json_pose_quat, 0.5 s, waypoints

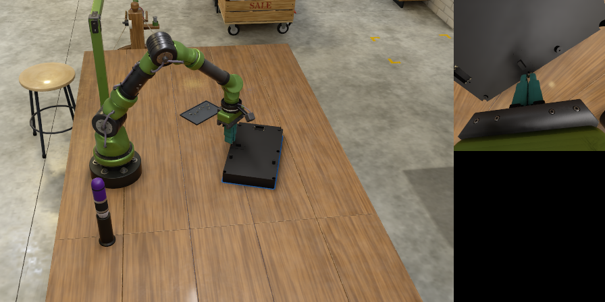R 393 64 826, 0 0 -100, -68 -73 0, 6. Camera 143 -1389 1902, 13 78 -61, 99 -14 3
{"arm": {"position": [0.393, 0.064, 0.826], "rotation": [0.000, -0.931, 0.366, 0.000], "gripper": 0.006}}

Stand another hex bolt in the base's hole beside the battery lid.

{"arm": {"position": [0.394, 0.063, 0.819], "gripper": 0.000}}
